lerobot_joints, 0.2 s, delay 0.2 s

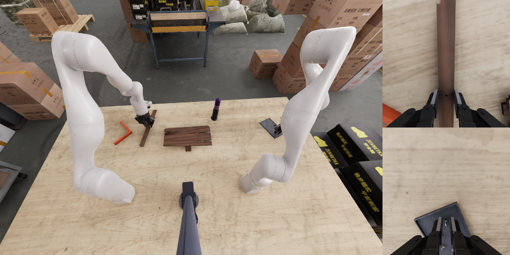R joints -22 40 35 116 -46 36 -91, 360 -616 40, 7 0 -100, 1 100 0, 14. L joints 16 39 7 110 -9 32 10, 481 249 39, 0 0 -100, -22 -98 0, 28. Camera -89 -5 814, 56 -4 -83, -7 -100 0
{"right_j1.pos": -21.6, "right_j2.pos": 40.3, "right_j3.pos": 35.3, "right_j4.pos": 115.9, "right_j5.pos": -46.0, "right_j6.pos": 36.0, "right_j7.pos": -91.5, "right_grip.pos": 16, "left_j1.pos": 15.7, "left_j2.pos": 38.6, "left_j3.pos": 7.2, "left_j4.pos": 109.8, "left_j5.pos": -8.9, "left_j6.pos": 32.2, "left_j7.pos": 10.1, "left_grip.pos": 32}

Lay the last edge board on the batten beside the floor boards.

{"right_j1.pos": -21.5, "right_j2.pos": 40.3, "right_j3.pos": 35.3, "right_j4.pos": 115.9, "right_j5.pos": -46.0, "right_j6.pos": 36.0, "right_j7.pos": -91.5, "right_grip.pos": 16, "left_j1.pos": 26.3, "left_j2.pos": 32.9, "left_j3.pos": 14.4, "left_j4.pos": 112.3, "left_j5.pos": -12.9, "left_j6.pos": 35.5, "left_j7.pos": -3.6, "left_grip.pos": 21}
